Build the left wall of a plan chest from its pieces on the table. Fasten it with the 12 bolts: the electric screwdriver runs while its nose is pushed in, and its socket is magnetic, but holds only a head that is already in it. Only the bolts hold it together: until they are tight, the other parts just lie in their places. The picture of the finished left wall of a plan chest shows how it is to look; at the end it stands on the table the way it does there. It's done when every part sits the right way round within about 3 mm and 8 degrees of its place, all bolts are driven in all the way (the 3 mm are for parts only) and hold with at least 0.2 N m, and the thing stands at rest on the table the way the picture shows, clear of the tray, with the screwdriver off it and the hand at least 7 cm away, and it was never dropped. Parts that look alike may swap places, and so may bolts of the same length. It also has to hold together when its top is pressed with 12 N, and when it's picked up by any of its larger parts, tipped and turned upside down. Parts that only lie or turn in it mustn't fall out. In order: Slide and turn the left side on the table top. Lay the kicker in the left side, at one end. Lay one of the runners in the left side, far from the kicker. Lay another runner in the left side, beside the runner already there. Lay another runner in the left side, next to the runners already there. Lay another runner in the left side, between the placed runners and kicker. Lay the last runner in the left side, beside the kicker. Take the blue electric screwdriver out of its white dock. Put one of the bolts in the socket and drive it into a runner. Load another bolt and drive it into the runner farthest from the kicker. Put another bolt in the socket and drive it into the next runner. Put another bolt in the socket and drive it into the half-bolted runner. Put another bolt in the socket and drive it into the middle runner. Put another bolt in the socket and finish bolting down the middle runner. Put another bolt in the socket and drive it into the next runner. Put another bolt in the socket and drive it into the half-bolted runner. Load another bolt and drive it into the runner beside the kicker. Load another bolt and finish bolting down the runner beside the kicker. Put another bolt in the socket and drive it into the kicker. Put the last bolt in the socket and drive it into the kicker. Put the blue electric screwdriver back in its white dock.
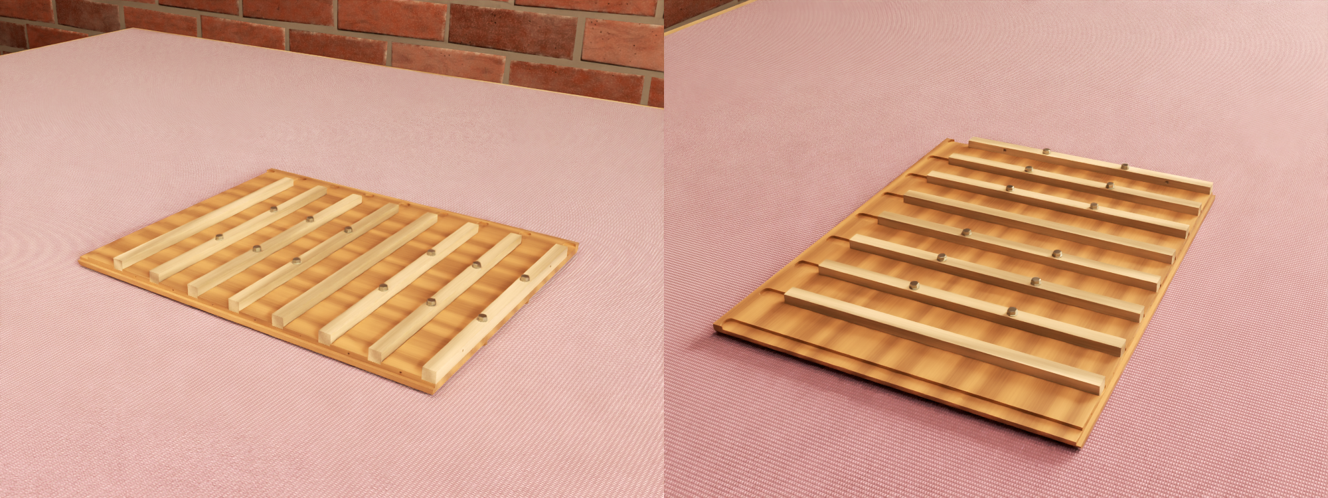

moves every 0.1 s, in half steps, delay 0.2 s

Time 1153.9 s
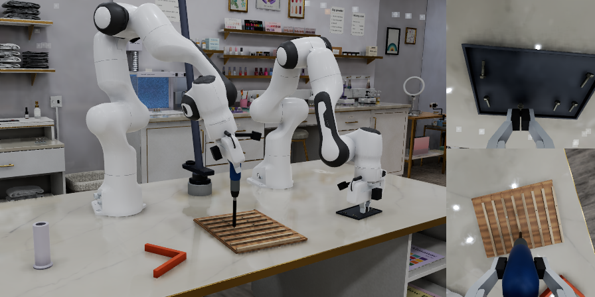C510 R511579590534594510524502403034e417465640 L626625638500600500571500571002e575486688

L427474442499480511500
L423478438501480513500
L419484436502480517500
L414490437502478520500
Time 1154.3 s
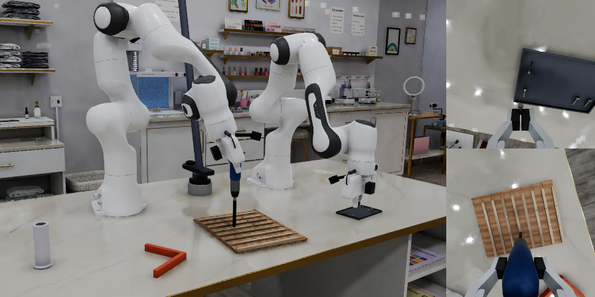C510 R511579590533594510524502403034e417465640 L615619629495600500562503578002e569483691

L413492436502478520500
L413492433502478520500
L414494434503478521500e483518478
L414496434504478523500
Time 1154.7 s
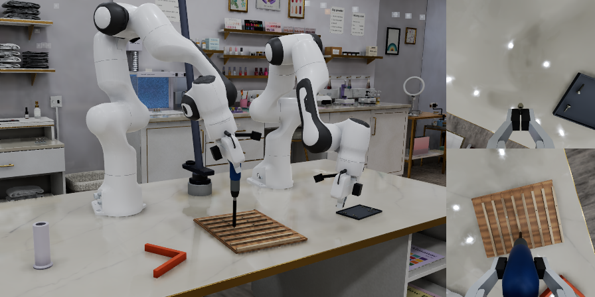C510 R511579590534594510524502403034e417465640 L597616616483598500548509587002e566484689

L413498433504480526500
L413500433504480526500
L413502433506478527500
L415502432508478527500
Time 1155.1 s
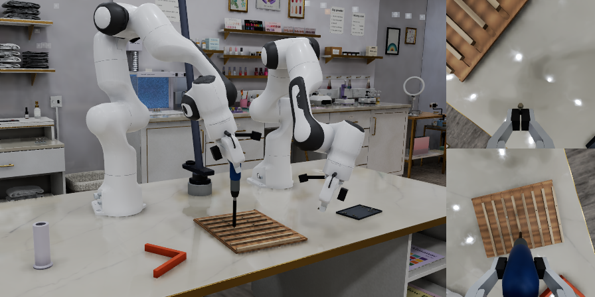C510 R511579590534594510524502403034e417465640 L579615602468595499532512594002e562488684

L416502433508480527500
L414502434508480530500
L413502433508480530500
L415500432511480530500e496552466
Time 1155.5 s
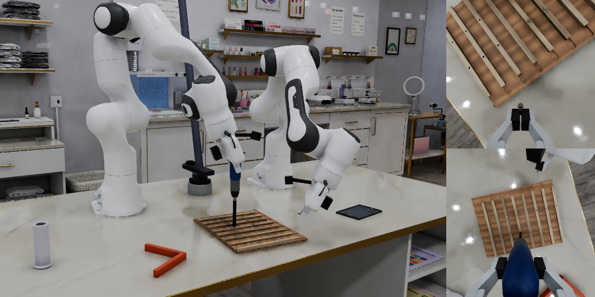C510 R511579590534594510524502403034e417465640 L563615590453588499517510598002e562496678

L417500437510484529500
L425504446509486525500
L437512463505490517500
L446520479501494510500
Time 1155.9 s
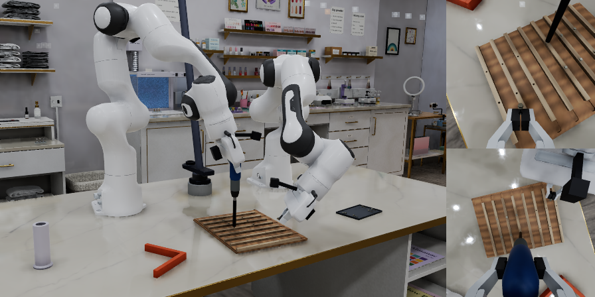C510 R511579590534594510524502403034e417465640 L542615574434575498500503600002e561506671

L461526492
L475526499
L489522499
L494518500
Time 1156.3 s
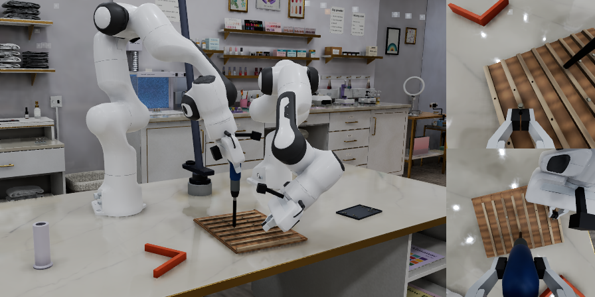C510 R511579590534594510524502403034e417465640 L530618569428570497496500600002e559513667

L500514500
L501510499
L503510500
L503508500
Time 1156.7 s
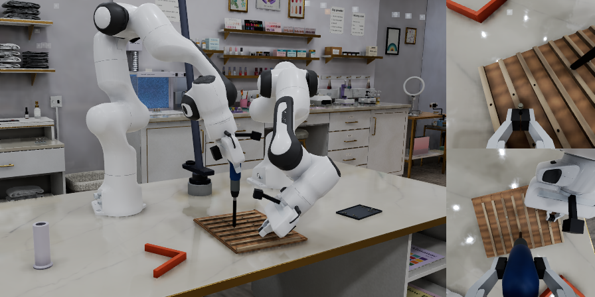C510 R511579590534594510524502403034e417465640 L528622569428570497496500600002e559516666

hold
hold
L500502500
hold
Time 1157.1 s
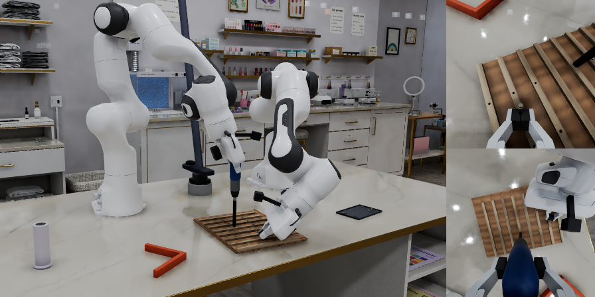C510 R511579590534594510524502403034e417465640 L529624569428570496495500600002e559517666

L499502501
hold
L499504501
L499506499
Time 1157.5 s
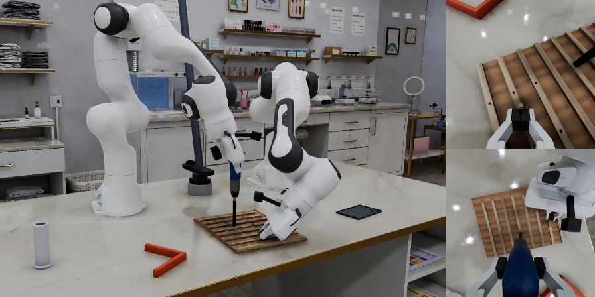C510 R511579590534594510524502403034e417465640 L529624569428570496495500600002e559517666

L500508500
hold
L500510503
L499510501
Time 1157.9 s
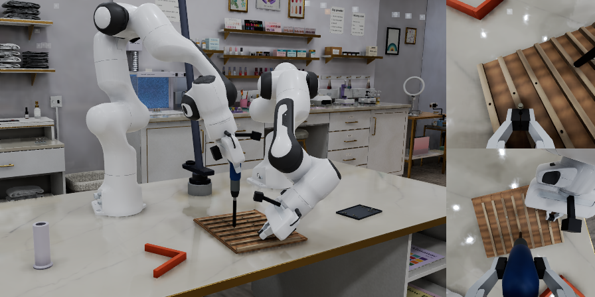C510 R511579590534594510524502403034e417465640 L528624569428570496495500600002e559517666

hold
hold
hold
hold
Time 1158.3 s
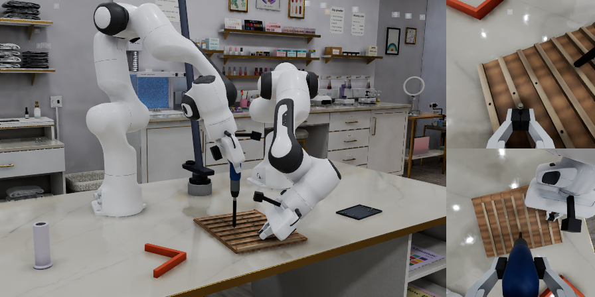C510 R511579590534594510524502403034e417465640 L528624569428570496495500600002e559517666

hold
hold
hold
hold
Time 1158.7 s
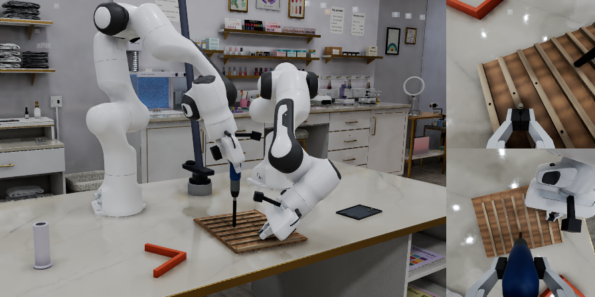C510 R511579590534594510524502403034e417465640 L528624569428570496495500600002e559517666

hold
hold
hold
hold
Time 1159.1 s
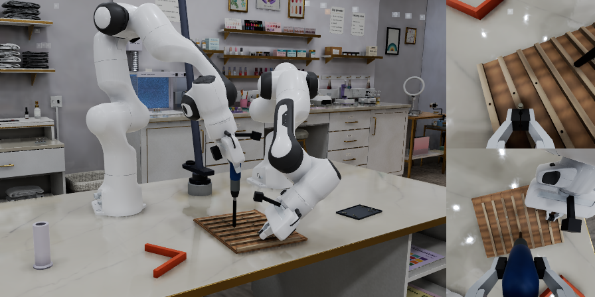C510 R511579590534594510524502403034e417465640 L528624569428570496495500600002e559517666

R499508501
R499510501
R499512501
hold
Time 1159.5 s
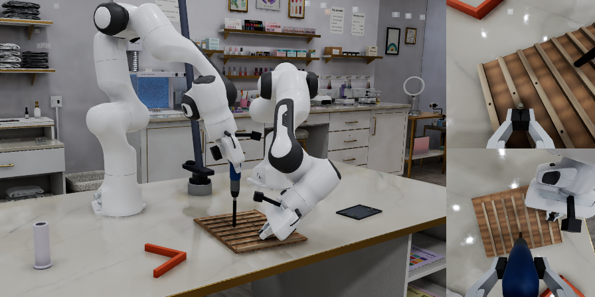C510 R511579590534594510524502403034e417465640 L528624569428570496495500600002e559517666

R500510500
R500510500
hold
hold
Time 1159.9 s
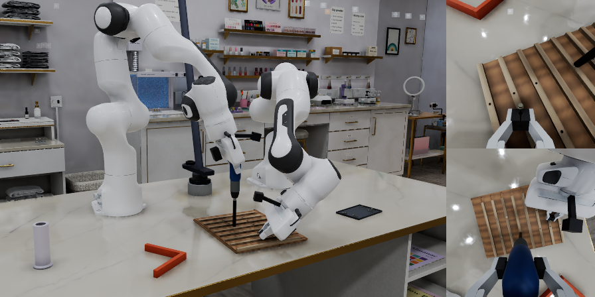C510 R511580590533594510524502403034e418465640 L528624569428570496495500600002e559517666

R499510501
hold
hold
hold
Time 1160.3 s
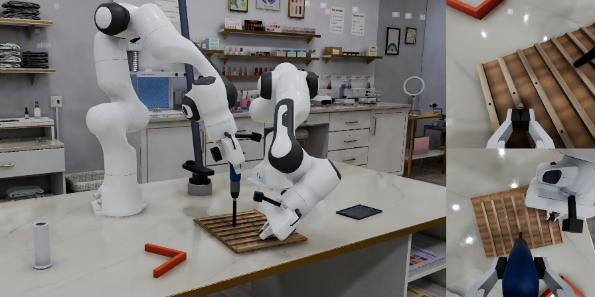C510 R511580590533594510524502403034e418465639 L528624569428570496495500600002e559517666

R500510500
hold
R499510501
hold
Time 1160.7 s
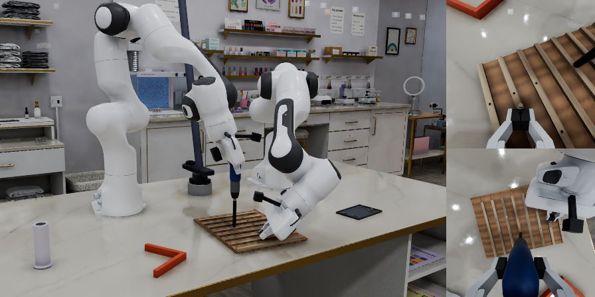C510 R511580590533594510524502403034e418465639 L528624569428570496495500600002e559517666

R499510501
hold
hold
hold
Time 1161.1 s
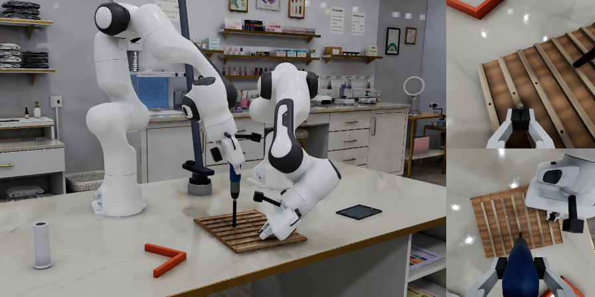C510 R511580590533594510524501403034e418465639 L528624569428570496495500600002e559517666

hold
hold
hold
hold
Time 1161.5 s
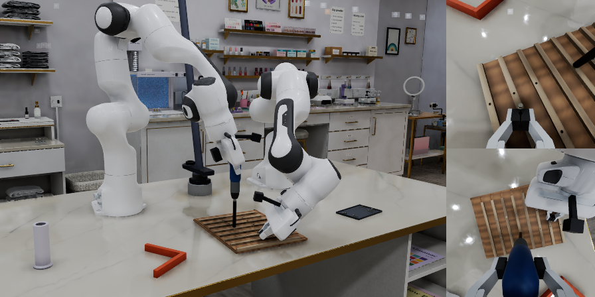C510 R511580590533594510524501403034e418465639 L528624569428570496495500600002e559517666

hold
hold
hold
hold
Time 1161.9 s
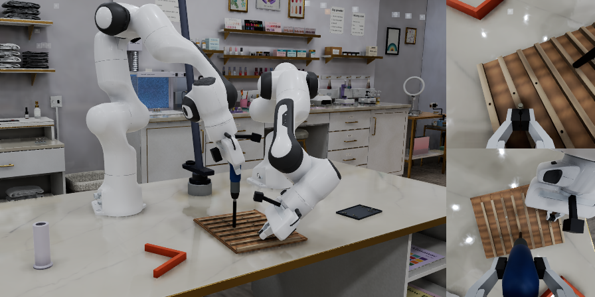C510 R511580590533594510524501403034e418465639 L528624569428570496495500600002e559517666

hold
hold
hold
hold
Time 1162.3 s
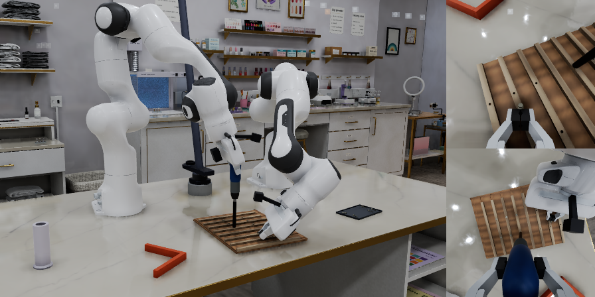C510 R511580590533594510524501403034e418465639 L528624569428570496495500600002e559517666

hold
hold
hold
hold
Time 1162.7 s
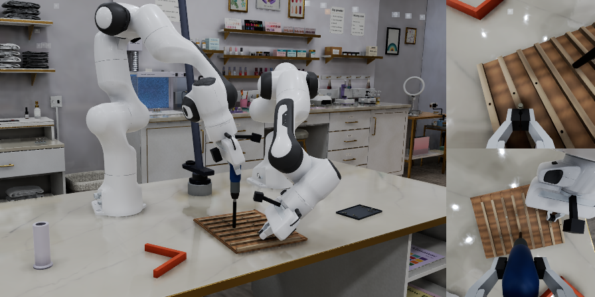C510 R511581591533594510525501403034e418465639 L528624569428570496495500600002e559517666

hold
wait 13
R499506501
R500502500
R500496500
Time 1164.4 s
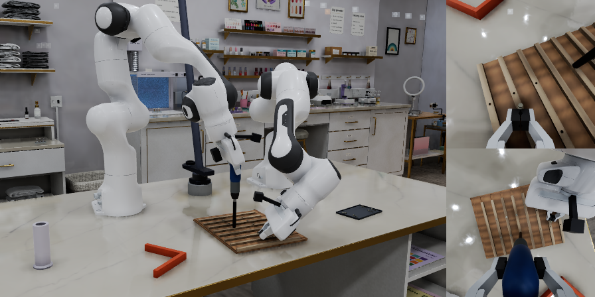C510 R511581590533594510524501403034e418465639 L528624569428570496495500600002e559517666

R500490500
R500482500
R500470500
R501464501500498500500 L499506501
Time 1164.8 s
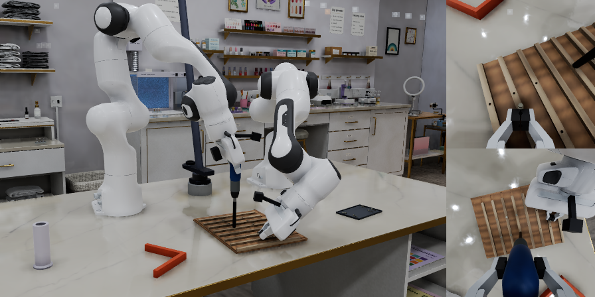C510 R511579591533594509524501403034e417465640 L528624569428570496495500600002e559517666

R504466502499494499500 L501500501
R504470502499494499500 L504490502
R504476502499492499500 L511476501
R507478502499492499500 L525464501
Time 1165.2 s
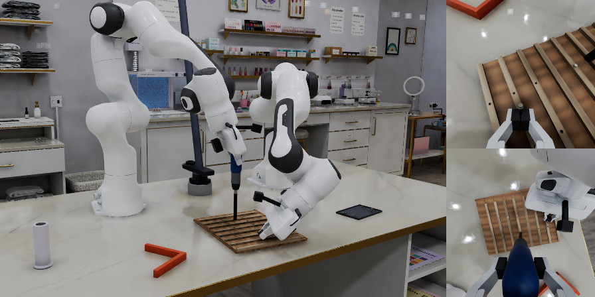C510 R511573591534594509526500404034e413465642 L529624569428570497495500600002e559517666

R508480503497488500500 L536460508501500501500
R514478506496478496500 L541464525501496504500
R522472513495466494500 L539468546501494507500
R533468519495454491500 L539476567499492511500e518440535
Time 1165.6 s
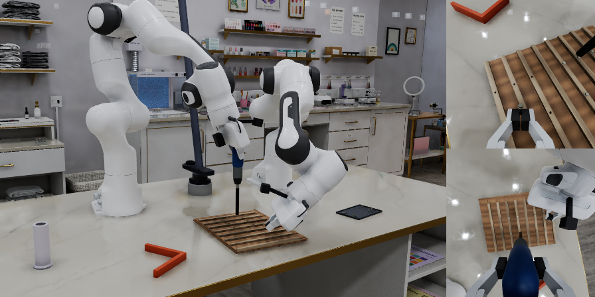C510 R513569591533594510534498406034e411464644 L534617570428569496495500600002e561512668

R538466522495446488500 L536480583499490514500
R538466525497444484500 L535484593500488518500
R537464523497446481500 L536484594499488523500
R537462523498446480500 L533484591497490524500
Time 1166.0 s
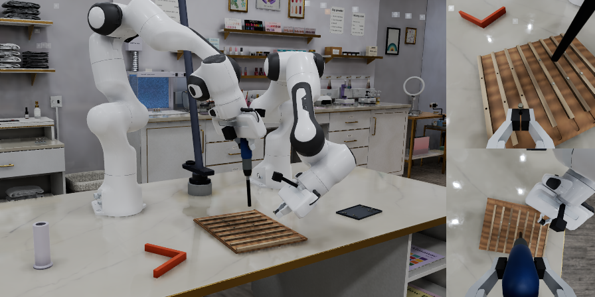C510 R520562595535592519564491424034e411464642 L542612585423563489487501599002e565500675

R538460522500448479500 L532482584496490522500
R537464520501452477500 L525486564498494518500
R533476516501460480500 L516492542499496514500
R525496510501472486500 L506496519
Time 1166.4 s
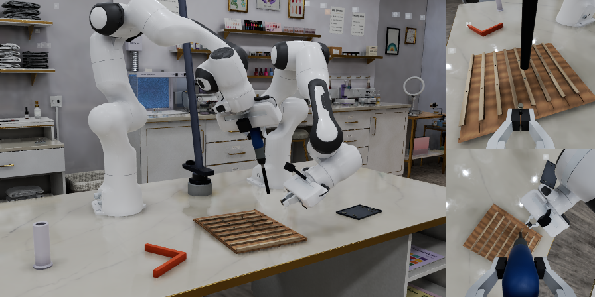C510 R528554600539586533586479454034e413465640 L549608603415550481478501598002e571490683

R518514508502484493500 L503498506
R511520503
R507516502501500499500
hold
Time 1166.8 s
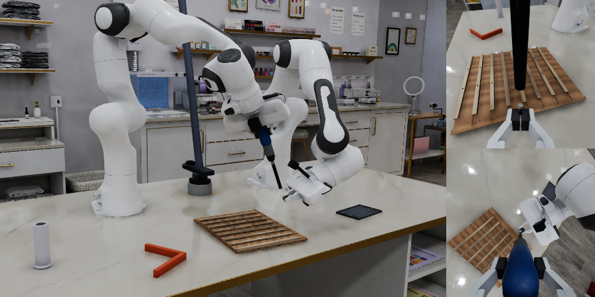C510 R532554603540583540591471470034e418465638 L550607607413546480477500597002e574488686

R500502500
hold
hold
hold
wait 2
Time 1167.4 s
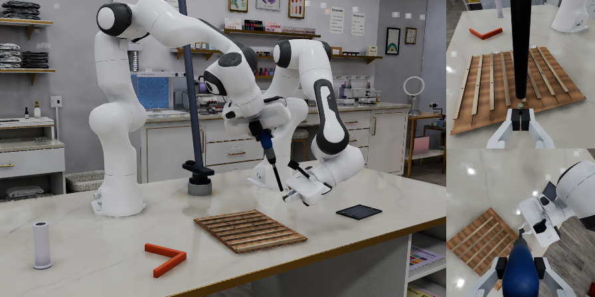C510 R533556603540582541591471470034e420465637 L550607607413546480477500597002e574489686

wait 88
R501502499
R501508499
R503514500
R504518502
R504518502
R504514502
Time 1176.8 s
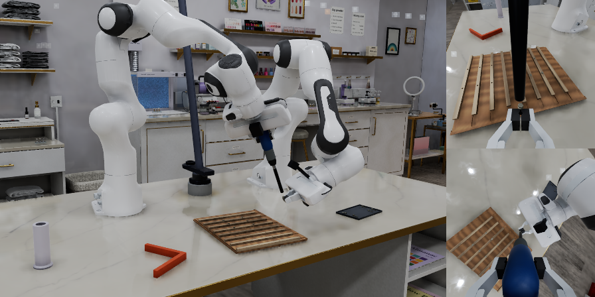C510 R534558603540582541591471470034e421465637 L550607607413546480477500597002e574488686

R504510502
R504510502
R504510502
R506512500
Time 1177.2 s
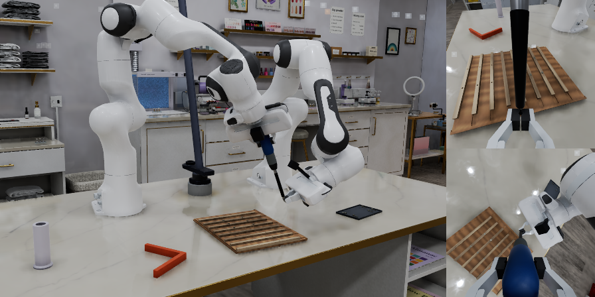C510 R535561603540582541591471470034e423466636 L551608607414546480477500597002e574489686

R504512502 L497494500499500501500
R504510502499500499500
R501502501 L496494498499500501490
R497494500
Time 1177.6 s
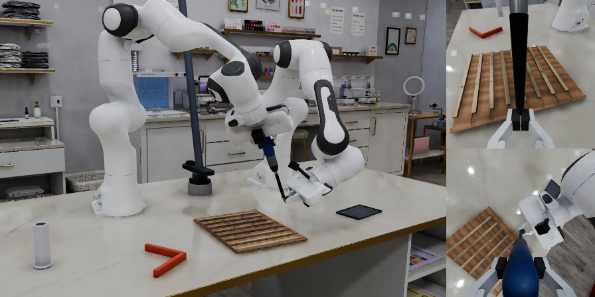C510 R535563603540582541591471470034e424466636 L551608607414546480477500597000e574489685

R496492498
R497494497
hold
R500498500 L500500500500500500505
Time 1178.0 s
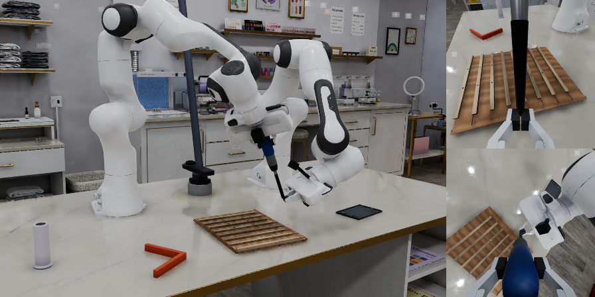C510 R535562603540582541591471470034e424466636 L551608607413546479477500597002e574488686

hold
L500500500
hold
hold
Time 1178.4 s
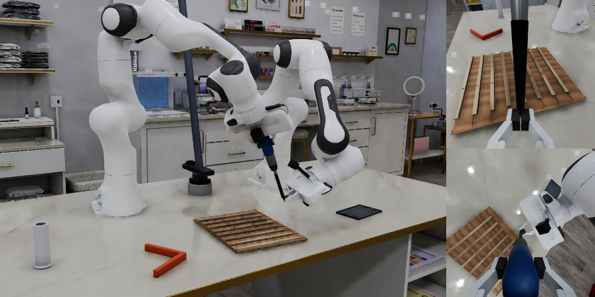C510 R535562603540582541591471470034e423466636 L550607607413545479477500597002e574488686

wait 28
L500500500500500500518
hold
hold
hold
hold
L500500500
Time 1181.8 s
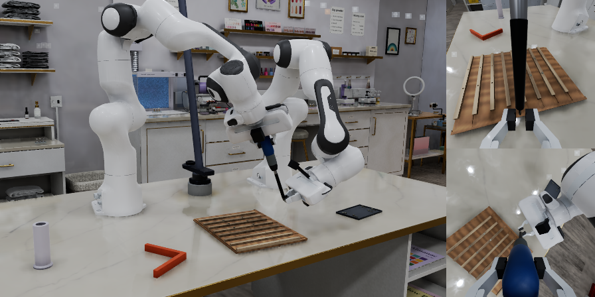C510 R535562603540582540591470470034e423466636 L550607607413545479477500597019e574488686

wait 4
R499498499 L503498500
R496498498 L510494502
R490498495 L520490504
R485500484498500507500 L536486511499502496500
